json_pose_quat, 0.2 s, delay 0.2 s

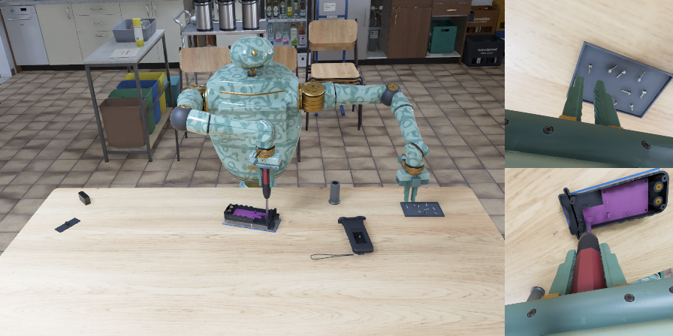R 410 60 168, -1 0 -100, -26 -96 0, 30. L 337 609 51, 0 0 -100, -11 99 0, 15. Base. Camera 1936 128 1078, -87 -7 -48, -6 100 -4
{"right": {"position": [0.410, 0.060, 0.168], "rotation": [0.001, -0.991, 0.133, 0.005], "gripper": 0.030}, "left": {"position": [0.337, 0.609, 0.051], "rotation": [0.002, -0.055, 0.999, -0.001], "gripper": 0.015}, "base": [0.000, 0.000, 0.000]}

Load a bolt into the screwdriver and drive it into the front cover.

{"right": {"position": [0.410, 0.060, 0.164], "rotation": [0.000, -0.991, 0.133, 0.004], "gripper": 0.000}}
